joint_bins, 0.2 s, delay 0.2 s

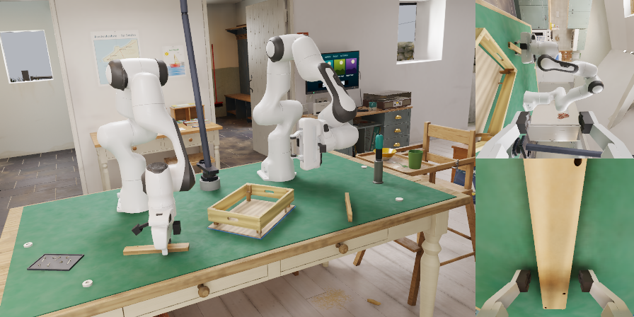R joints 12 26 -8 143 16 12 103, 515 -345 18, 0 0 -100, -92 38 0, 60. L joints 3 7 -7 142 87 93 -58, 495 179 279, 0 -100 0, 0 0 100, 60. Camera 1746 -580 650, -89 37 -27, 40 91 -6

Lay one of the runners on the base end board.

128 128 128 128 128 128 128 64 128 128 128 128 128 128 128 191
